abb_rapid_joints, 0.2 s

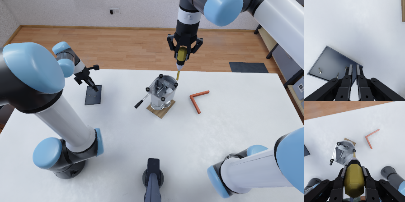R joints 25 -3 85 81 90 35, 424 -103 400, -2 -1 -100, -18 -98 1, 34. L joints -21 4 126 116 75 -69, 474 365 82, -13 -32 -94, -70 -64 32, 8. Camera -91 2 850, 53 2 -85, 3 -100 0
T_ROB_R: MoveAbsJ [24.7,-2.9,85.0,81.3,89.6,35.0], vmax, fine, tool0;
T_ROB_R: g_MoveTo 33.7;
T_ROB_L: MoveAbsJ [-20.5,4.4,126.3,116.5,74.8,-68.7], vmax, fine, tool0;
T_ROB_L: g_MoveTo 8.0;

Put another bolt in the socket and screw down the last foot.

T_ROB_R: MoveAbsJ [24.8,-2.9,84.8,81.3,89.7,35.1], vmax, fine, tool0;
T_ROB_R: g_MoveTo 24.4;
T_ROB_L: MoveAbsJ [-21.8,1.7,131.2,127.0,78.8,-79.7], vmax, fine, tool0;
T_ROB_L: g_MoveTo 9.0;
